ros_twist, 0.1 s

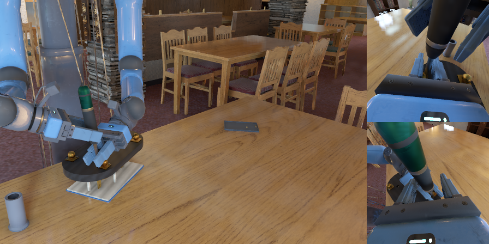R 517 -121 212, 13 91 -39, 99 -14 0, 62. L 530 -131 136, 49 -80 -35, -87 -49 -10, 24. Base. Camera 1291 -403 573, -74 55 -38, 58 81 3

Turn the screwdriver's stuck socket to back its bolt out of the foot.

right_twist: {linear: {x: 0.000, y: 0.000, z: 0.000}, angular: {x: 0.00, y: 0.00, z: 0.00}}
right_gripper: {position: 0.062}
left_twist: {linear: {x: -0.007, y: -0.012, z: -0.002}, angular: {x: 0.05, y: 0.07, z: -0.64}}
left_gripper: {position: 0.024}
cmd_vel: {linear: {x: 0.000, y: 0.000}, angular: {z: 0.00}}
